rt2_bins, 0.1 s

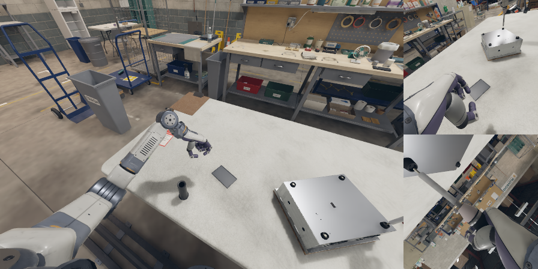R 405 -658 1056, 41 -91 -5, 91 41 -11, 0, tips 16 41 123, 17 49 125, 6 41 75, -10 40 73, -22 38 71. L 527 76 941, -32 -18 -93, -50 87 0, 12, tips 17 -28 106, 17 -66 108, 6 -44 74, -10 -40 66, -22 -39 60. Base. Camera 132 12 1467, 71 11 -70, 15 -99 0

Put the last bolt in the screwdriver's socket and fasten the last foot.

0 128 128 127 128 128 128 255 127 127 129 128 128 128 128 128 128 128 128 128 128 128 128 128 128 128 128 128 128 223 128 128 128 128 128 128 128 128 128 128 128 128 128 128 128 128 128 128
